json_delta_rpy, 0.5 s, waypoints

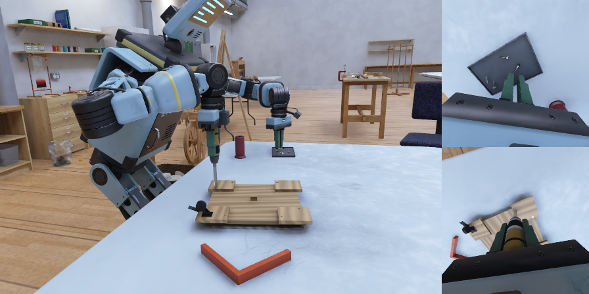R 394 -344 147, -1 0 -100, 1 100 0, 30. L 508 178 41, 0 1 -100, -54 -84 -1, 9. Base. Camera 694 -1209 385, -30 92 -24, 95 30 -4

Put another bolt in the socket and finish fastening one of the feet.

{"right": {"position": {"x": 0.3, "y": -0.3, "z": -4.3}, "rotation": {"roll": 0.2, "pitch": 0.8, "yaw": 0.0}, "grip": 0.00}, "left": {"position": {"x": 0.1, "y": -0.1, "z": 0.0}, "grip": 0.09}, "base": {"forward": 0.0, "left": -0.1, "turn_left": 0.0}}
